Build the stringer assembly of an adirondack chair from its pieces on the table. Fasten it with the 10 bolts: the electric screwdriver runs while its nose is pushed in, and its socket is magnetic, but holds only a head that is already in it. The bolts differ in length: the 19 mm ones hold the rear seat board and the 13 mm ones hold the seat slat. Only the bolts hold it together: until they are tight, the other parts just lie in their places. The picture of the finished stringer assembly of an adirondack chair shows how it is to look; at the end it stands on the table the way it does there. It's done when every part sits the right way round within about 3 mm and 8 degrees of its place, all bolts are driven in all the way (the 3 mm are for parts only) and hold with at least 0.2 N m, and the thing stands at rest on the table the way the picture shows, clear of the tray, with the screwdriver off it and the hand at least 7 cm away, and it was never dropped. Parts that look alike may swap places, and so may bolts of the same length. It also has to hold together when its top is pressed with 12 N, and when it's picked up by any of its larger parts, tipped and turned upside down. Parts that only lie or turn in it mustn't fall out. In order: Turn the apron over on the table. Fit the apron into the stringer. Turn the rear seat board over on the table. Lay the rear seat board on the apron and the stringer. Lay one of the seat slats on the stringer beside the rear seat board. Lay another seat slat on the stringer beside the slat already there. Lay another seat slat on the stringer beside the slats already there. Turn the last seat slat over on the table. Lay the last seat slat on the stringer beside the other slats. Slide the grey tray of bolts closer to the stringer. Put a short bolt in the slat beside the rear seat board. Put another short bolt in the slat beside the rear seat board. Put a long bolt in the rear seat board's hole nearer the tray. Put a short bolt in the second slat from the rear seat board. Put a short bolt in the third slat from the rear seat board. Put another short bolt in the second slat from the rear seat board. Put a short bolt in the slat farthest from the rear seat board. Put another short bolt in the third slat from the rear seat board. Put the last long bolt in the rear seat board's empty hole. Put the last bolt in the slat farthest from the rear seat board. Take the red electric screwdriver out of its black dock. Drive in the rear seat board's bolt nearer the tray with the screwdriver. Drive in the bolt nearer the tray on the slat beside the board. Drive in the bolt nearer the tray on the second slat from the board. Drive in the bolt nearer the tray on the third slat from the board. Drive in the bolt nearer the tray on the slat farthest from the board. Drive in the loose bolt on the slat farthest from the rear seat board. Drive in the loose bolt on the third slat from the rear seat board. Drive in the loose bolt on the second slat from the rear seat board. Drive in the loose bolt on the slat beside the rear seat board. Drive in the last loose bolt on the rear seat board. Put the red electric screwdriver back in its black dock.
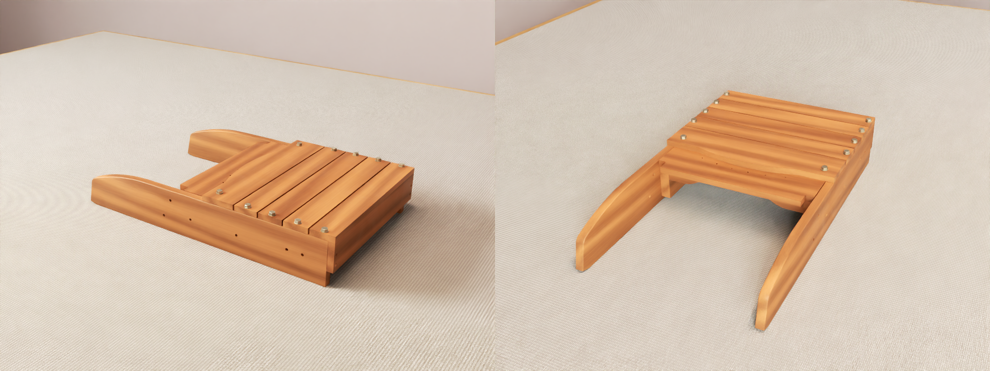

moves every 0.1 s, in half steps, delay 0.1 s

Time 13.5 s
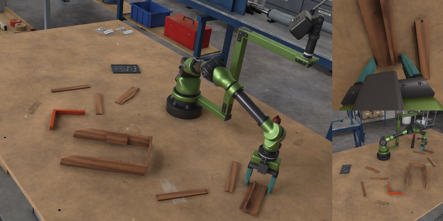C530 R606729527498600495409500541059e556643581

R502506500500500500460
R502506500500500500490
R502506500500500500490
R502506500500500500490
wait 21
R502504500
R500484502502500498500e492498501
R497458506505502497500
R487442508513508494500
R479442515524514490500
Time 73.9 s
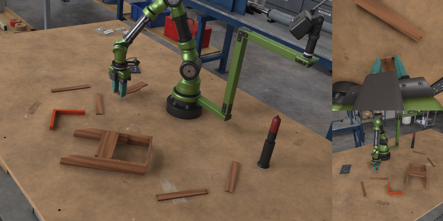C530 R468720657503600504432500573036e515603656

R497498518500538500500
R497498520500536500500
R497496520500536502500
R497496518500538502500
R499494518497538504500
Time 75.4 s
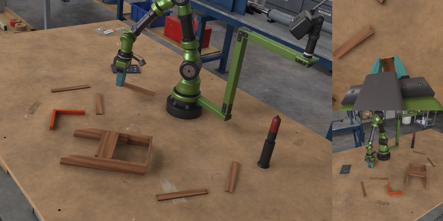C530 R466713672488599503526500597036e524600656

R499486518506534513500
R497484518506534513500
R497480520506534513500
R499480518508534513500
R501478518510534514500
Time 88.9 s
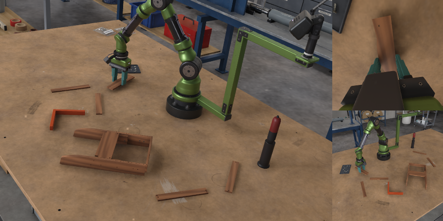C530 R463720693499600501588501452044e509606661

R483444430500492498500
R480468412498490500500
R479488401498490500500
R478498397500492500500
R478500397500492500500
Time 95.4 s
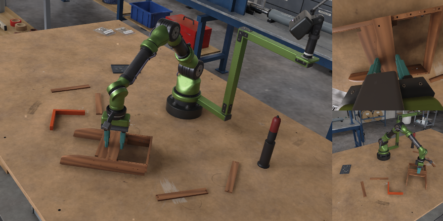C530 R474716550500600501600500495044e511620606

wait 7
R502500500500500500514
R502502500500500500511
hold
hold
hold
hold
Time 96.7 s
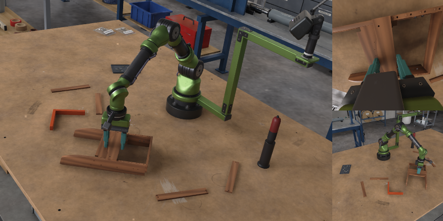C530 R475717550500600501600500495055e512620606

R498496500
R499482496
R499466492
R500458486
R500456478498500500500
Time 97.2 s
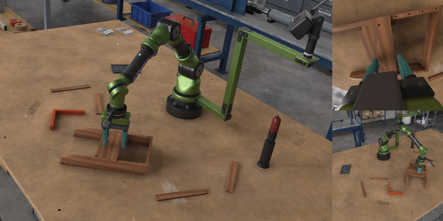C530 R475710548500600501600500495055e513619606

R500460476
R500466478500500502500
R498480486
hold
hold
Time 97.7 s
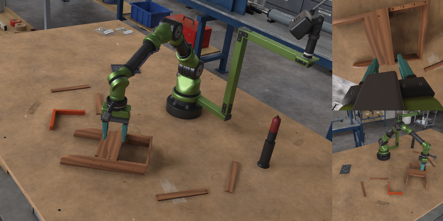C530 R474703544499600500600501495055e514619605

hold
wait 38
R499498504500500500490
R494492523500498500500
R485488546500496500500
R477494569500494500500
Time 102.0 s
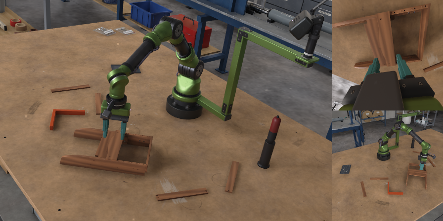C530 R473702549499600500600501496045e514616609

R472506587500494500500
R469514594500494500500
R470516597500494498500e492476551
R472514601500492500500
R473514603502492500500
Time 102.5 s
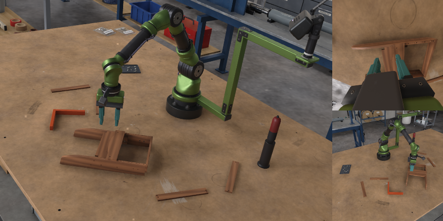C530 R465705574499600500600501503045e513609622

R474514601502494500500
R472516599500494500500
R470516597500494500500
R468516596502494498500
R468516596502492500500
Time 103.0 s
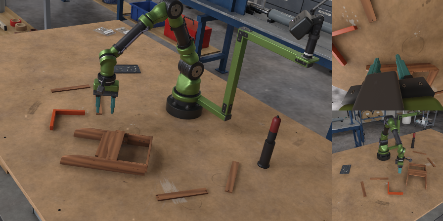C530 R457709601500600500600500509045e512606632

R470518597500492500500
R471516595500494500500
R473516595500494500500
R474514597500494500500
R475516595502494500500
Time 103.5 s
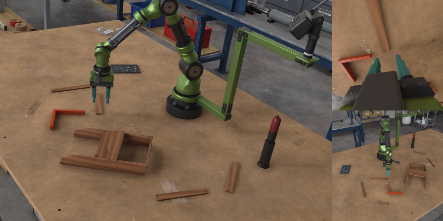C530 R450714628500600500599500516045e508606640

R480522574502494500500
R488528547500496500500
R495520521
R499506506
hold
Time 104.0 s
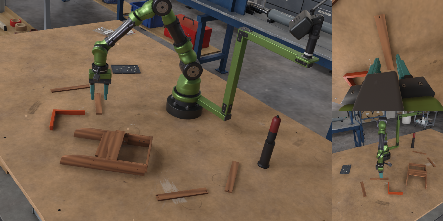C530 R447718639500600500598500518045e504608644

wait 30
R500500500500500500492
R500514500e491504507
R500530500
R502538502
R500538502
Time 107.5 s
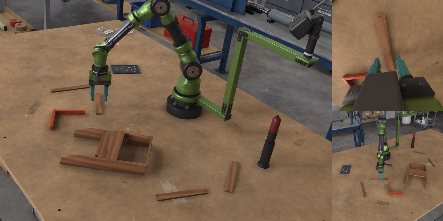C530 R447722639500600500598500518037e501610644

R500528502
R500512500
R500504498
hold
R500502500
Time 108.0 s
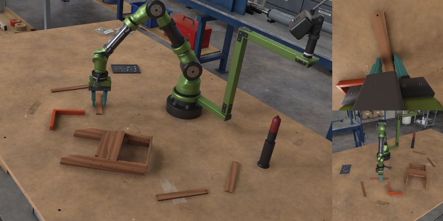C530 R447728639500600500598500518037e498612644

R500502500500502500463
hold
hold
hold
hold
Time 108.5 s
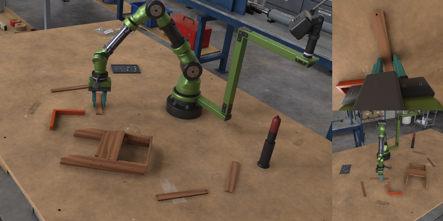C530 R447728639500600500598500517025e498612644

hold
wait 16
R500496500
R500470498
R499438496
R508424477500504500500
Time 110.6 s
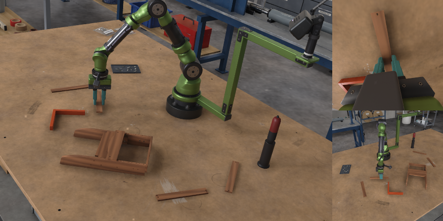C530 R447719638499600500599501517025e502609644

R520426453500506500500
R531448430502506500500
R538472415500508502500
R539488407500508502500
R538494405500506500500
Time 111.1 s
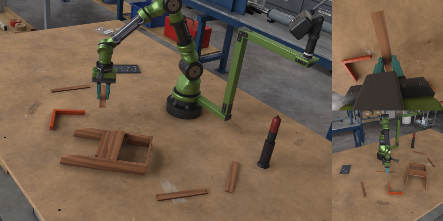C530 R456709617498600501599502511025e514604639

R536498402500506500500
R534500402500506502500
R536500402498506502500
R538498403498506500500
R538498403500506500500
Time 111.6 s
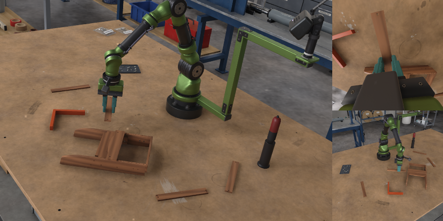C530 R465708593497600500600503505025e516605630

R540502401500506502500e500512464
R542502401500508502500
R544500404500508502500
R542500403500506502500
R540500401500506502500
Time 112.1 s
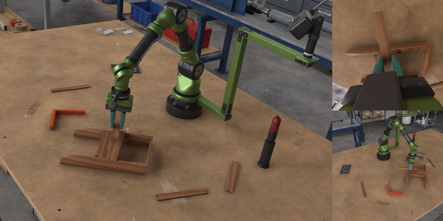C530 R477709563495600501600505498025e517609618

R538500403498506500500
R533500406498506502500
R526510423
R519520444500504500500
R509516471
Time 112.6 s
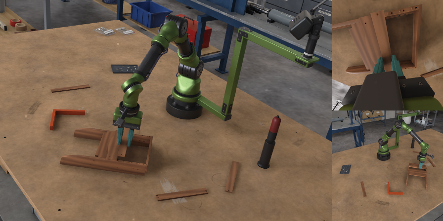C530 R485711543495600502600505493025e518618605

R502506490
hold
hold
hold
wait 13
R499504508
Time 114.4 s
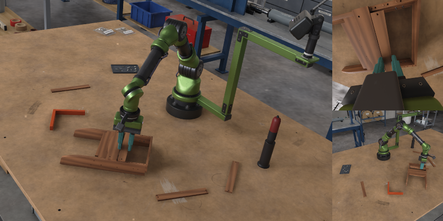C530 R484712543495600501600505493025e518618604

R498514524
R495518530
R495514517
R497508504
hold
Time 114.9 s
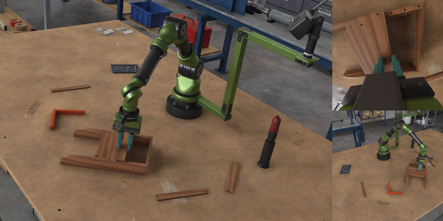C530 R484715547495600501600505493025e518617605

R498502498
R498504500
R500504500
R500502500500500502500
hold
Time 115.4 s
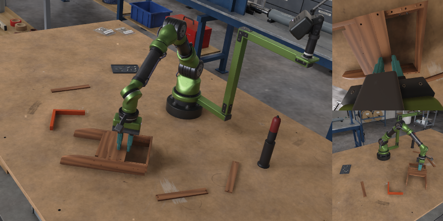C530 R483716547494600501600506493025e518618605

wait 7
R500500500500500500515
R500500500500500500510
hold
hold
R500494498
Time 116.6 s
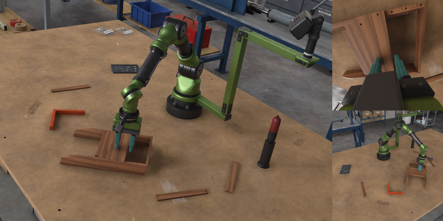C530 R483715547494600501600506493037e518618605

R499472496498500498500
R499448492499500496500
R501440484499500494500
R501444480499500492500e491498507
R502466488
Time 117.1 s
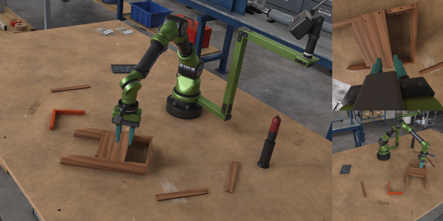C530 R483702543499600500600501493035e518616607

R501490496
hold
hold
hold
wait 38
R504500499500496500500
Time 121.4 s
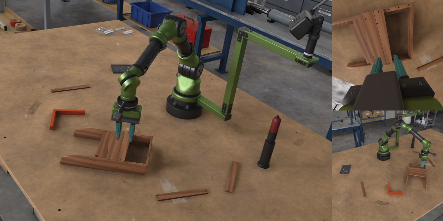C530 R484702543499600500600501493035e517616607

R515504492500484500500
R533508485500470500500
R552512480502456500500
R571514475502442500500
R588516471500428500500e529502484
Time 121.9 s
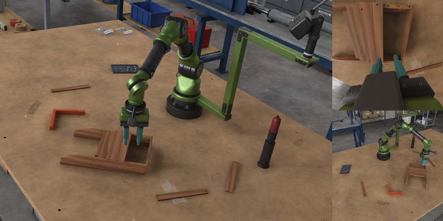C530 R497705538499600501595500533035e520616605

R602518470500416500500
R616520472502406500500e537502482
R625522477502398500500
R634522485502390498500e543502483
R639522494502388498500
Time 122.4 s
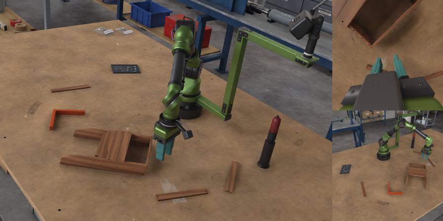C530 R530711532498600501528499596035e530617601

R642520500500388498500e548502489
R640520510500388498500
R635518518500392498500e546502493
R623518526500398498500
R613514528500406498500e539502498
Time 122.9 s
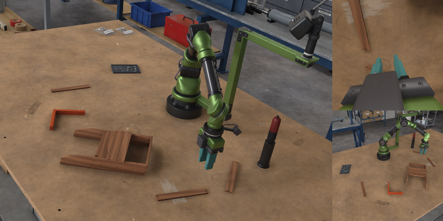C530 R563715535498600500441499581035e542618598

R599512530500418498500
R582510529500430498500e530502501
R565508527500444498500
R549506520500460498500
R530504513500476498500
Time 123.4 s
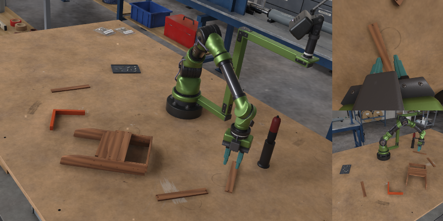C530 R584718542499600500405499532035e550618598

R511502506500488498500
R502500500
hold
hold
hold
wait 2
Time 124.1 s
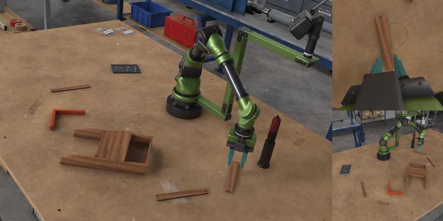C530 R586718543500600500404500527035e550619598

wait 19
R500506500500500500505
R500524502500502500500
R502540502e497518481
R502542500
R502534500500500500505
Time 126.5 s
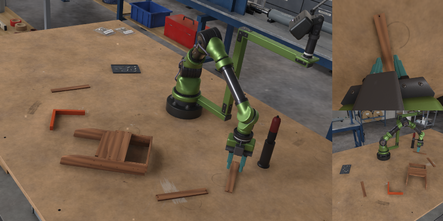C530 R586725543500600500404500528040e549622595

R502518500
R500506500
R498502500
hold
R500502500500502500503
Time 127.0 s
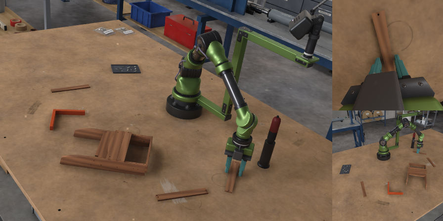C530 R586728543500600500404500528043e550623594

R500502500500500500460
hold
hold
hold
hold
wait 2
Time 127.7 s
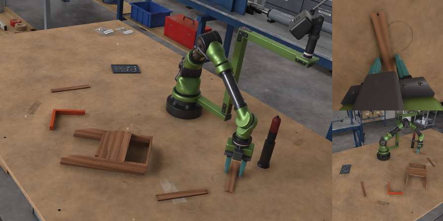C530 R586728543500600500404500528034e550623593

hold
hold
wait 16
R500496500
R500468502
R495436503500498502500
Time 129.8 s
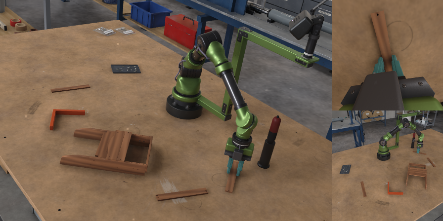C530 R586725543500600500404500528025e549622595

R474422508500496502500
R449426512502494502500
R424448516502494502500
R407474522502494502500
R397490522502494502500
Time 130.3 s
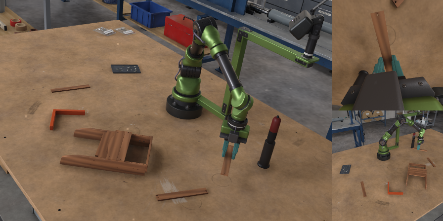C530 R573710546499600500403499524025e542611607

R392496519502494502500
R392498517501494504500
R392500517501492504500
R388498517502494502500
R386498516500494502500
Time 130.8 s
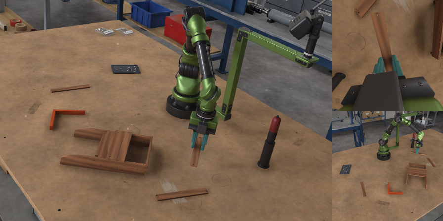C530 R541709552496600501402496517025e532607615

R390500517499494504500
R392502519501494504500
R391502521502494502500
R391500521500494502500
R392500519499494504500
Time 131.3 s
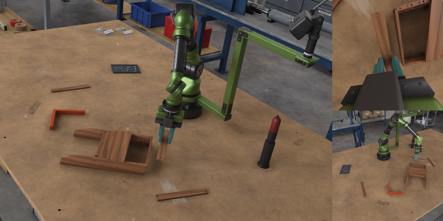C530 R511709558494600501401494511025e524606620

R397502514501494504500
R415510511502494502500
R440518511500496502500
R468514507
R489506504
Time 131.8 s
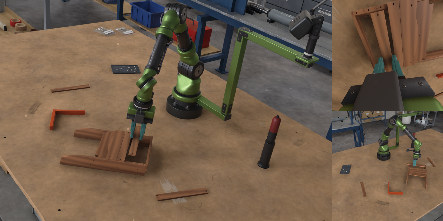C530 R491712561492600501401492507025e517609620

hold
hold
hold
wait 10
R502504490
R504512474
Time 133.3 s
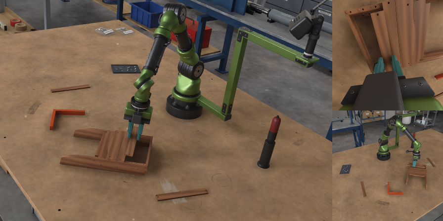C530 R491712561492600501401492507025e516609619

R505516470498500500500
R501512484e487510490
R499506496
R498504500
R498504500
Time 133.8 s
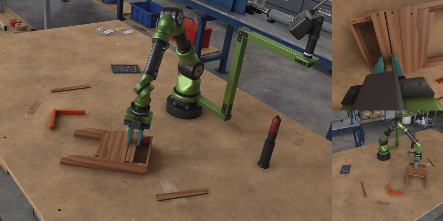C530 R492715556492600500401492507025e514611617

hold
R500502500
hold
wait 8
R498500502
hold
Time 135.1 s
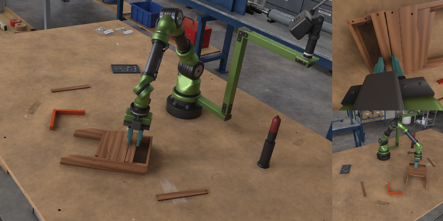C530 R491715556492600500401492507025e514612616

R500500502
hold
hold
R500500500
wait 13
R500500500500500500514
R500500500500500500510
hold
hold
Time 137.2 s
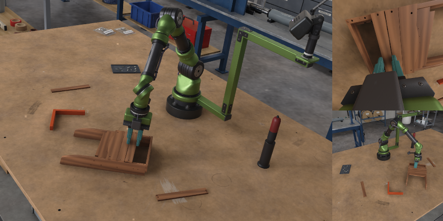C530 R491715557492600500401492507026e514612616

hold
hold
R500494502
R501472508500500498500
R500452514501500494500
R499442518500500490500
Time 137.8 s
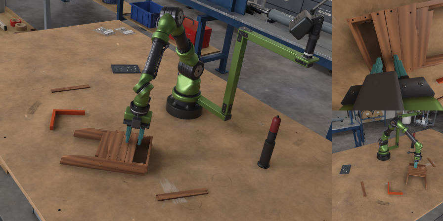C530 R491710558494600500400494507035e515609620

R501448518500500488500
R502470512
hold
R500500500
hold
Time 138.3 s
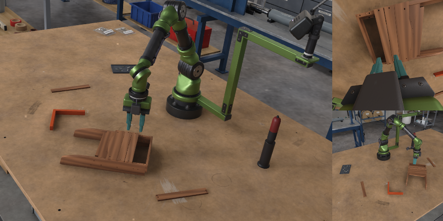C530 R491703561499600500400499507035e516607624

hold
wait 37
R492494511500502500510
R479486531500508500500
R463488553500514500500
R450502571500520500500
